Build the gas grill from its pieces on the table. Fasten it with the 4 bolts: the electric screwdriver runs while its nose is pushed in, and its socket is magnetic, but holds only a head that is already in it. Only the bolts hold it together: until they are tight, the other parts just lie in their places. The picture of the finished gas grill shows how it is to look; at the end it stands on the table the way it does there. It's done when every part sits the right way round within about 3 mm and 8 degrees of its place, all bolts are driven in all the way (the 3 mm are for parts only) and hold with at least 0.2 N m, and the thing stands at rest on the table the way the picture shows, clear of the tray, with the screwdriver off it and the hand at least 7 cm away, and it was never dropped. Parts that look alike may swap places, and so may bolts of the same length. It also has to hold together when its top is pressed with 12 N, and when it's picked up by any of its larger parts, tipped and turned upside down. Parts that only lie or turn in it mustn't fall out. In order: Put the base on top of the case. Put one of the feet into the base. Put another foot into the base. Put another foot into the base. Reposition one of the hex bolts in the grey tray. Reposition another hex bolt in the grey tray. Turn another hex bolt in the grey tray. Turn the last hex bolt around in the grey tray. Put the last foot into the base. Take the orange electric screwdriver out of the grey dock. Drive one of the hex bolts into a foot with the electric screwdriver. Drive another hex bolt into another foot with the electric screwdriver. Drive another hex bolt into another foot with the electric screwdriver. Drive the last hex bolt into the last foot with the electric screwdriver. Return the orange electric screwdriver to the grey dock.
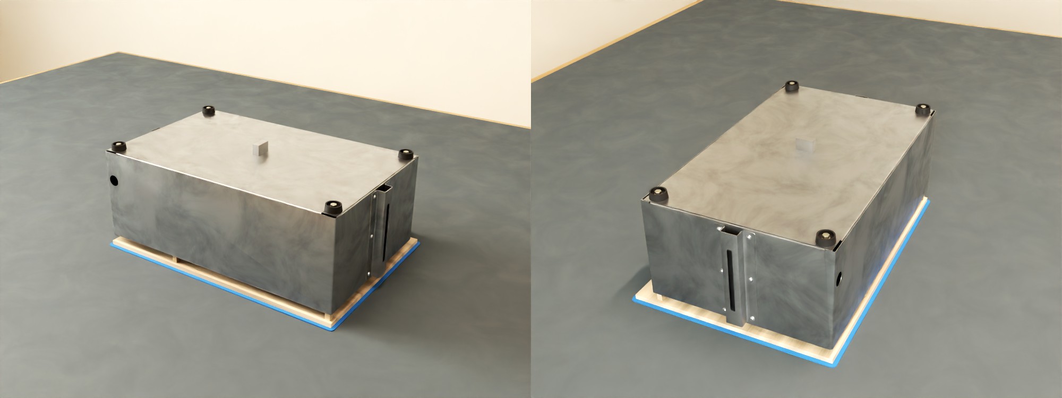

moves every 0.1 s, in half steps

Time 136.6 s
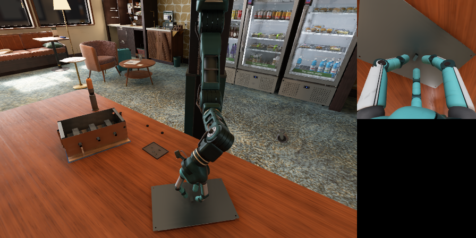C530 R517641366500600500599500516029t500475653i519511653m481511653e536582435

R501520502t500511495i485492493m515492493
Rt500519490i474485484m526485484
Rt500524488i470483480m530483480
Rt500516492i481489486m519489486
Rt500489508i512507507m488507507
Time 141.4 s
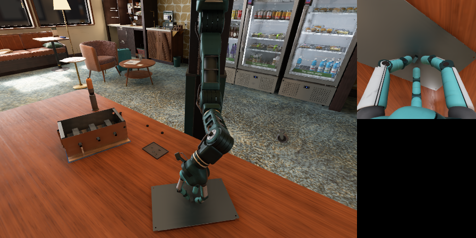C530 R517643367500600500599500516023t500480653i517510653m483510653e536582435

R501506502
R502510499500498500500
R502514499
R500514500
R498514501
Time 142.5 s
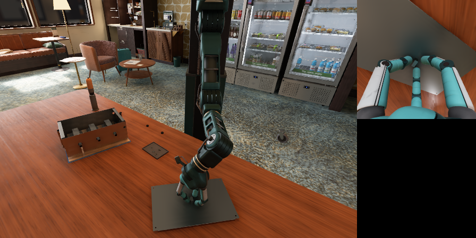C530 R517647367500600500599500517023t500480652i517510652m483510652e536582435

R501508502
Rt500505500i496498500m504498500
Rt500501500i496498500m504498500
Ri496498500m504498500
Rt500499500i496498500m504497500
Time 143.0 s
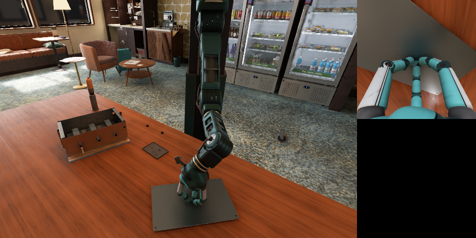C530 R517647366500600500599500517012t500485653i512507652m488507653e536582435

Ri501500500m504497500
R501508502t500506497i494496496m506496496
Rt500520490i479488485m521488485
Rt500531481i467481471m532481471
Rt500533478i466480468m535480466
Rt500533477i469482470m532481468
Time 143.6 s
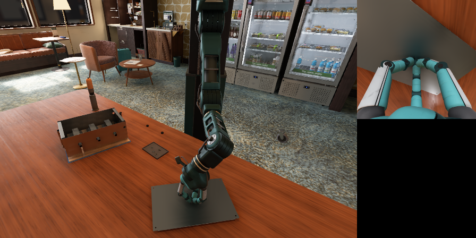C530 R517647366500600500599500517002t500485652i506503649m494503650e536582435

Ri470482471m531481469
Ri470482471m530481469
Ri470482472m530481470
Ri471481472m530481470
Ri471481472m530481470
Ri471481472m530481470
Ri471481472m530480470
Ri471481472m530480470
Ri471481472m529480470
Ri472480472m529480470
Ri472480472m529480470
Ri472480472m529479470
Ri472480473m529479470
Ri472480473m529479470
Ri472479473m529479470
Ri473479473m528479470
Rt500533476i473479473m528479470
Ri473479473m528479470
Ri473479473m528478470
Ri473479473m528478470
Ri474479474m528478471
Ri474479474m527478471
Rt500534476i474479474m527478471
Ri474479474m527478471
Ri474479474m527478471
Ri474479475m527478472
Ri475479475m527478472
Ri475479475m527478472
Ri475479475m526478472
Ri475479475m526478472
Rt500534475i475478475m526478472
Ri476478475m526477472
Ri476478475m526477472
Ri476478476m526477472
Ri476478476m525477473
Ri476478476m525477473
Ri477478476m525477473
Ri477478477m525477473
Ri477478477m525477473
Ri477478477m525477473
Ri477478477m524477473
Ri478478477m524477473
Rt500535474i478478477m524477473
Ri478478478m524477474
Ri478478478m524477474
Ri478478478m524476474
Ri479478478m523476474
Ri479477478m523476474
Ri479477478m523476474
Ri479477479m523476475
Ri479477479m523476475
Ri480477479m523476475
Ri480477479m522476475
Ri480477479m522476475
Ri480477479m522476475
Rt500535473i480477479m522476475
Ri481477479m522476475
Ri481477480m522476476
Ri481477480m521475476
Ri481477480m521475476
Ri482477480m521475476
Ri482477480m521475476
Ri482477481m521475476
Ri482476481m521475476
Ri482476481m520475476
Ri483476481m520475476
Ri483476481m520475477
Ri483477481m520475477
Rt500536473i483477482m520475477
Ri483477482m520475477
Ri483477482m520475477
Ri483477482m520475477
Ri483477482m520475477
Ri483477482m520475477
R500502503i483477482m520475477
R500494503i483477482m520475477
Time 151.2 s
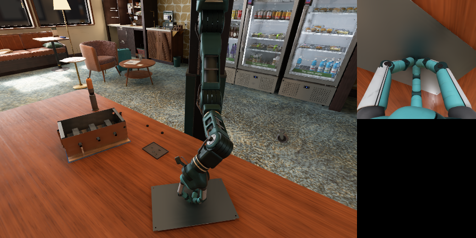C530 R517647367500600500599500517002t500486651i506503649m494503650e536582435

R497484502500502500500i483477482m520475477
R490472500500506500500t500536472i483476481m520475477
R484466502503512500500i483476481m520475477
R472468504503524500500i483476481m520475477
R464474503503534500500i483476481m520475477
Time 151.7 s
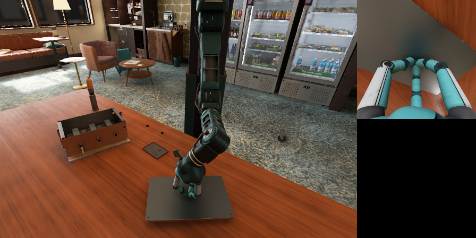C530 R512640367501600501600499503002t500486651i506503649m494503650e534581434

R461482505503536498500i483476481m520475477
R461486505502536499500i483476481m520475477
R461488505502536499500i483476481m520475477
R464488503502536499500i483476481m520475477
R464488503500536500500i483476481m520475477
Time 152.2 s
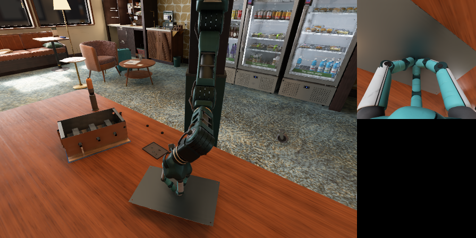C530 R502637369503600502595498468002t500486651i506503649m494503650e528575427

R464490506500536500500i483476481m520475477
R467492506497536500500i483476481m520475477
R467494506497536500500i483476481m520475477
R468494505497536500500i483476481m520475477
R468494505497536500500i483476482m519475478
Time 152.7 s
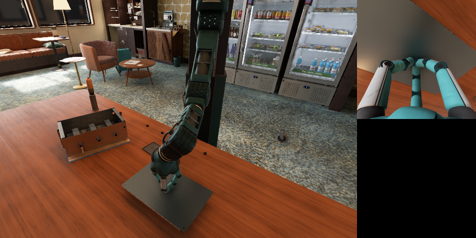C530 R493636370504600499578496438002t500486651i506503649m494503650e521570423

R468494505497534500500i483476482m519475478
R469494506497534500500i483476481m519475477
R471496508497536500500i483476481m519475477
R471496508496536501500i483476481m519475477
R471496508496536501500i483476481m519475477
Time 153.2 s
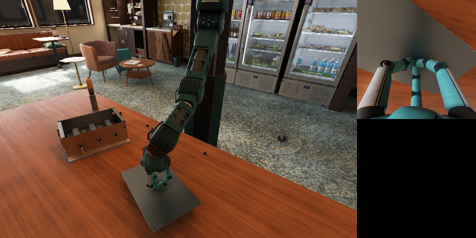C530 R484636371502600494552494415002t500486651i506503650m494503650e515565421

R472496507496536501500i483476481m519475477
R472496507496536501500i483476481m519475477
R472496507497536500500i483476482m519475478
R473494508497536500500i483476482m519475478
R473496508496536501500t500536471i483476481m519475477
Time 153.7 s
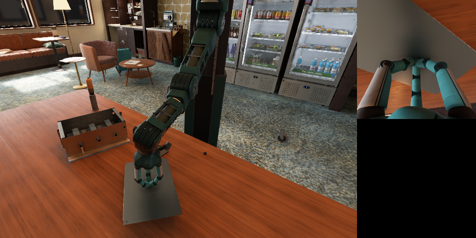C530 R476635373499600490520491402002t500486651i506503650m494503650e508560420

R476498509496534501500i483476481m519475477
R476496509494536499500i483476482m519475478
R479496509494536499500i483476482m519475478
R479496509496536501500i483476482m519475478
R479496509497536500500i483476482m519475478
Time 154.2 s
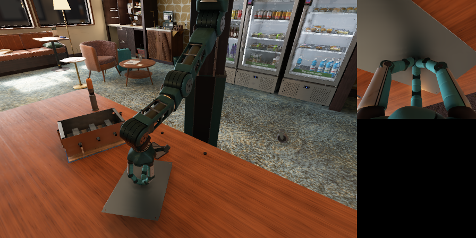C530 R470635375494599487486486402001t500486651i506503650m494503650e502559422

R479496509497536500500i483476482m519475478
R479496509497536500500i483476482m519475478
R480496511497536500500i483476482m519475478
R481494508496534498500i483476482m519475478
R481494508496534498500i483476482m519475478
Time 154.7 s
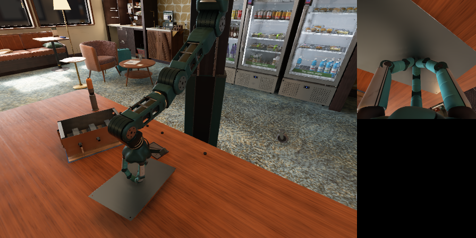C530 R464634378491599486454484413001t500486651i506503650m494503650e497556423

R482494506497536500500i483476482m519475478
R483494508497536500500i483476481m519475478
R483494508498536497500i483476481m519475478
R482494509498536497500i483476482m519475478
R482490509499536498500i483476482m519475478
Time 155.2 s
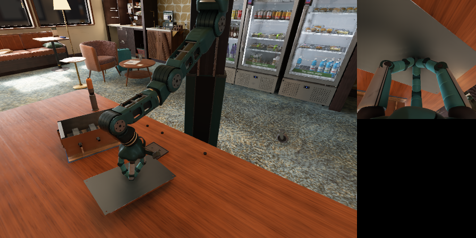C530 R459633380487599488426483435001t500486651i506503650m494503650e492555425

R483492511499536498500i483476482m519475478
R483490511498536497500i483476482m519475478
R485490510498536497500i483476482m519475478
R482490509498536497500i483476482m519475478
R485490507498530497500i483476482m519475478
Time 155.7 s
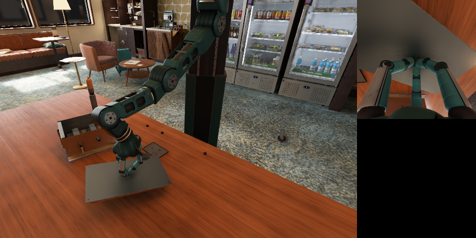C530 R454631383486599492408484464001t500486651i506503650m494503650e489556429

R491492505499516498500i483476482m519475478
Ri483476482m519475478
R501498502500500500500i483476482m519475478
Ri483476482m519475478
Ri483476482m519475478
Ri483476482m519475478
Ri483476482m519475479
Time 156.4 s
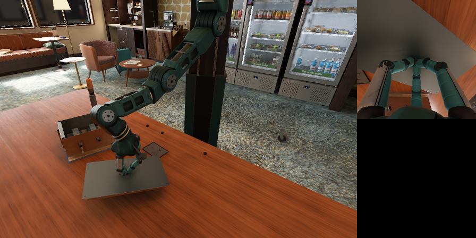C530 R454630383487599492407485468001t500486651i506503650m494503650e488557430

Ri483476482m519475479
Ri483476482m519475479
R500498500500502500500i483476482m519475478
R494494502499512498500i483476482m519475478
R487488506499528496500i483476482m519475479
R482486509499536496500i483476482m519475479
R480484513499536496500i483476482m519475479
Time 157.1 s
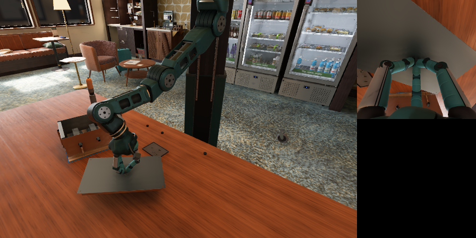C530 R451629384487599494402487485001t500486651i506503650m494503650e486556432

R481484515499536496500i483476481m519475478
R481482515499536496500i483476481m519475478
R480482516498536494500t500536471i483476482m519475479
R478482517498536494500i483476482m519475479
R478480520499536496500i483476482m519475479
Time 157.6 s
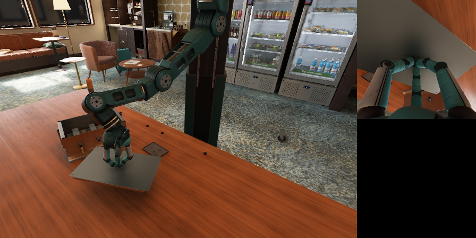C530 R445625389491600497402492519001t500486651i506503650m494503650e483559437

R477478523500536497500i483476481m519475478
R476478524502534496500i483476481m519475478
R474478526502534496500i483476481m519475478
R474476528500536497500i483476481m519475478
R475478533500536497500i483476481m519475478
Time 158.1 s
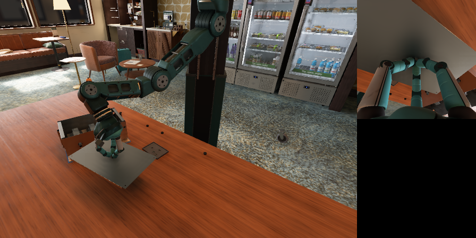C530 R439619395494600501414494551001t500486651i506503650m494503650e480561443

R475478533500536497500i483476481m519475478
R475480536502536499500i483476481m519475478
R476480537502536499500i483476481m519475478
R474480538503536498500i483476481m519475478
R474482538503536498500i483476481m519475478
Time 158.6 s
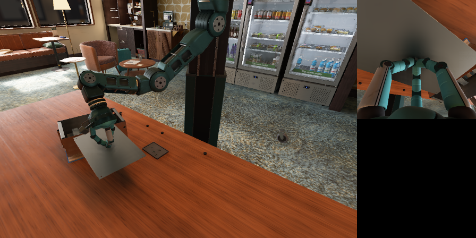C530 R431614405497600504437495577001t500486651i506503650m494503650e478564450

R473482540503536500500i483476481m519475478
R473484540503536500500i483476481m519475478
R474484541503536500500i483476481m519475478
R475484540503536500500i483476481m519475478
R475486540501536502500i483476481m519475478
